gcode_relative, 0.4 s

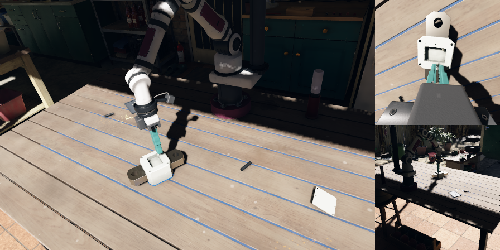R 420 -52 88, 4 7 -100, -49 -87 -9, 5. Camera 872 454 650, -63 -51 -59, -54 83 -14

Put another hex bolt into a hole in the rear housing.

G91 G1 X28.0 Y-2.4 Z-0.9 A11.4 B-6.4 C-0.6 S2.8
